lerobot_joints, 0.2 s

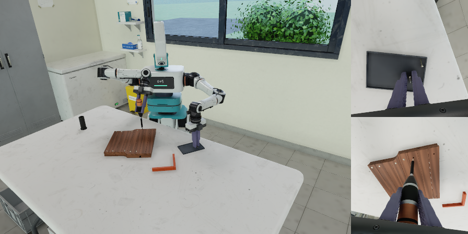R joints 116 26 -91 123 -95 98 -71, 432 -97 187, 52 -14 -84, 26 97 0, 36. L joints 79 40 -72 73 -102 97 -105, 561 291 18, 0 1 -100, -70 72 1, 13. Torso joints 222. Base. Camera 1914 384 875, -89 -14 -44, -14 99 -4
{"right_j1.pos": 116.2, "right_j2.pos": 26.3, "right_j3.pos": -90.7, "right_j4.pos": 122.8, "right_j5.pos": -95.2, "right_j6.pos": 98.2, "right_j7.pos": -70.8, "right_grip.pos": 28, "left_j1.pos": 78.5, "left_j2.pos": 40.0, "left_j3.pos": -72.2, "left_j4.pos": 73.2, "left_j5.pos": -102.0, "left_j6.pos": 97.5, "left_j7.pos": -104.8, "left_grip.pos": 10, "t1.pos": 222.0, "forward.pos": 0.0, "left.pos": 0.0, "turn_left.pos": 0.0}

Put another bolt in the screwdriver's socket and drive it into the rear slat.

{"right_j1.pos": 116.3, "right_j2.pos": 26.3, "right_j3.pos": -90.6, "right_j4.pos": 122.8, "right_j5.pos": -95.1, "right_j6.pos": 98.3, "right_j7.pos": -70.8, "right_grip.pos": 0, "left_j1.pos": 78.7, "left_j2.pos": 40.0, "left_j3.pos": -72.2, "left_j4.pos": 73.3, "left_j5.pos": -102.0, "left_j6.pos": 97.6, "left_j7.pos": -104.7, "left_grip.pos": 11, "t1.pos": 222.1, "forward.pos": 0.0, "left.pos": 0.0, "turn_left.pos": 0.0}
